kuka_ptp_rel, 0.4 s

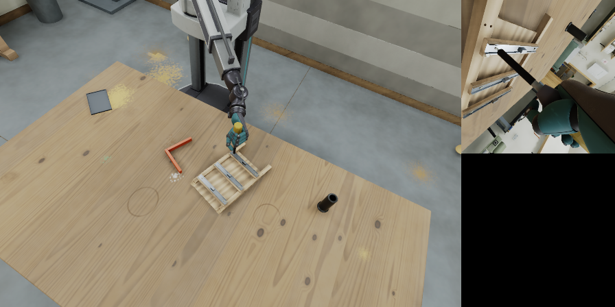R joints -50 72 128 -96 -22 6, 628 516 149, 98 -17 -13, 13 96 -23, 0, tips 36 64 102, 19 32 73, 5 29 74, -8 26 68, -20 28 67. Torso joints 660. Base. Camera 1118 742 943, -50 -21 -84, -49 87 7

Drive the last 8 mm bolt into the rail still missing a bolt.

PTP_REL {A1 0.06, A2 -0.36, A3 0.8, A4 -0.94, A5 0.02, A6 0.99}
